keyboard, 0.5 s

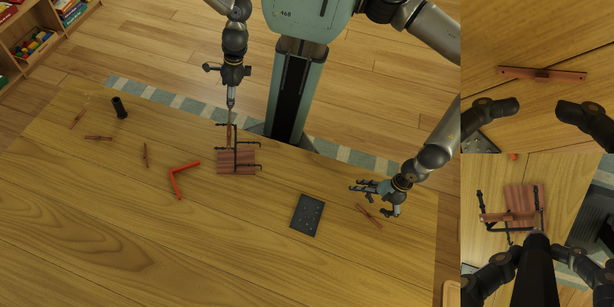R 3 825 749, -5 100 -7, 1 7 100, 21, tips 0 -21 144, 23 77 145, 0 18 145, -23 78 145. L 526 1076 454, -15 98 -9, 63 3 -78, 31, tips 0 25 129, 23 -103 129, 0 -24 131, -23 -102 129. Base. Camera 1143, 0 85 53, 100 0 0

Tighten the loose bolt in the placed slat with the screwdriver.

R> d28 f3 s5 i2 j12 x15 L> d1
